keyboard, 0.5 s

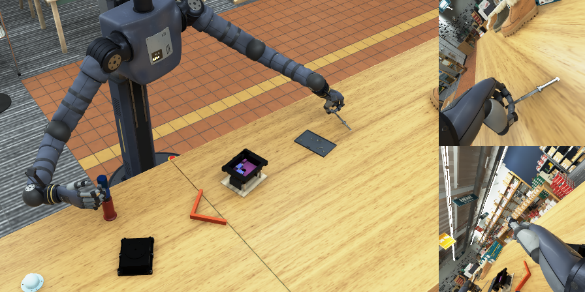R -381 1159 1119, 83 -10 54, 53 -12 -84, 0, tips 65 96 80, 23 80 105, 5 84 111, -13 79 106, -32 68 91. L 486 1383 1737, 3 100 1, -88 4 -48, 0, tips 18 -40 105, 19 -55 107, 6 -45 63, -10 -43 56, -22 -41 52. Base. Camera 1415, 0 67 74, 100 1 0

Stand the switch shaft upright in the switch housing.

L> r3 w1 little -1 -2 -1
